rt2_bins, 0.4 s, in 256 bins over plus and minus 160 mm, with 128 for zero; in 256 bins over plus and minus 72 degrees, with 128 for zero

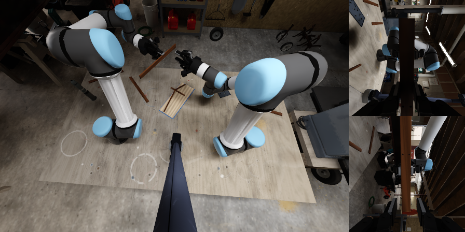R 470 18 340, 57 82 0, 0 0 100, 37. L 483 127 337, -56 -83 -1, 0 0 100, 23. Camera -103 4 839, 37 3 -93, 7 -100 0

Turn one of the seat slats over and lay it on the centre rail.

0 128 128 128 128 128 128 146 118 114 128 128 128 128 212
